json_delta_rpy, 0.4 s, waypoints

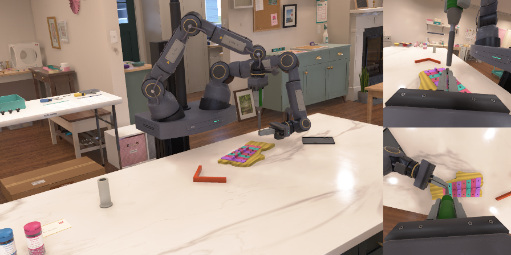R 401 138 996, 0 0 -100, 35 -94 0, 29. L 406 147 852, -20 -98 0, -98 20 1, 3. Base. Camera 1759 -1112 1434, -80 52 -28, 56 83 -7

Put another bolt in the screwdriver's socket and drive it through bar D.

{"right": {"position": {"x": 0.1, "y": -0.8, "z": -2.7}, "rotation": {"roll": 0.5, "pitch": 0.0, "yaw": 0.0}, "grip": 0.00}, "left": {"position": {"x": 0.2, "y": 0.3, "z": 0.2}, "rotation": {"roll": 0.1, "pitch": -0.1, "yaw": -0.1}, "grip": 0.00}, "base": {"forward": 0.0, "left": -0.1, "turn_left": 0.0}}
